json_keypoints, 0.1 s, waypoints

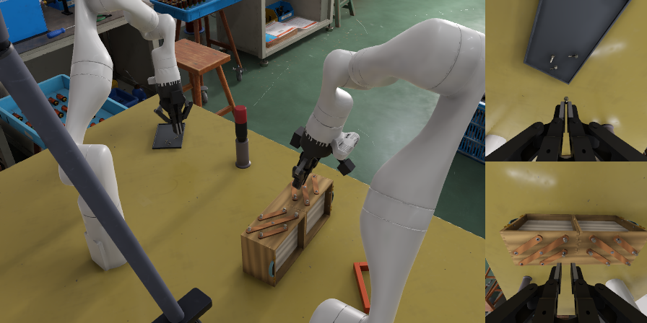R 411 11 198, -9 28 -95, -98 -17 4, 14. L 487 556 83, -15 -28 -95, 95 -31 -5, 3. Camera -348 -544 945, 57 56 -60, 68 -73 -4
{"right": {"points": [421.6, -23.3, 312.8, 427.5, 13.7, 197.5, 394.0, 7.9, 198.9]}, "left": {"points": [504.3, 589.9, 196.8, 497.5, 552.2, 82.5, 476.1, 559.2, 83.7]}}

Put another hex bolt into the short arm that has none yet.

{"right": {"points": [388.1, 26.9, 352.4, 416.7, 58.7, 238.5, 377.9, 68.4, 238.5]}, "left": {"points": [499.1, 554.9, 246.5, 488.8, 510.1, 135.0, 466.0, 508.2, 140.3]}}
